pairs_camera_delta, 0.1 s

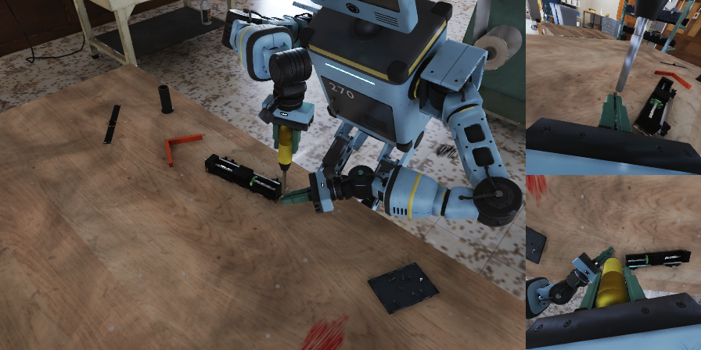R 57 -72 960, 0 73 68, -91 -28 30, 35. L 65 67 1082, -96 23 19, -2 -68 73, 2. Base. Camera 879, 1 -73 -68

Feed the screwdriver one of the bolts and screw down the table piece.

R: position x=-3 y=+4 z=+0 rotation rx=+0.0 ry=-0.1 rz=+0.0 grip=-10 | L: position x=+0 y=+0 z=+0 grip=-2
